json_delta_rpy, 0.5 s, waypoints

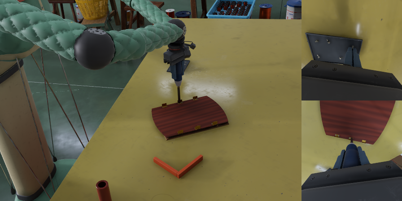R 722 122 933, 0 3 -100, -54 -84 -3, 36. L 640 472 776, 0 0 -100, -16 -99 0, 2. Camera 1040 -1172 1655, -28 80 -54, 96 28 -9

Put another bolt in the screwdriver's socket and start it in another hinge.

{"right": {"position": {"x": -1.4, "y": 0.2, "z": -7.5}, "rotation": {"roll": 0.1, "pitch": 0.4, "yaw": 0.1}, "grip": 0.00}, "left": {"position": {"x": -0.1, "y": 0.0, "z": 0.2}, "rotation": {"roll": 0.1, "pitch": -0.1, "yaw": 0.0}, "grip": 0.00}}
